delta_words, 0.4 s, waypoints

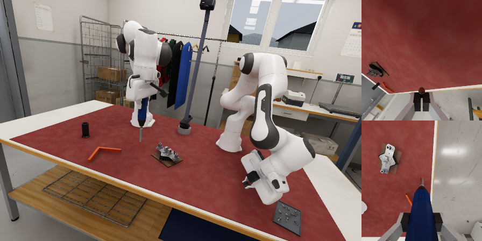R -133 217 720, 0 100 0, -32 0 -95, 34. L 347 473 605, -45 85 27, 30 43 -85, 3. Camera 576, 5 35 94, 99 -13 0

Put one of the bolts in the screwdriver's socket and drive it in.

R up 1 close 10 L left 56 up 15 away 32 tipaway 24 ccw 28 tipright 2 close 2
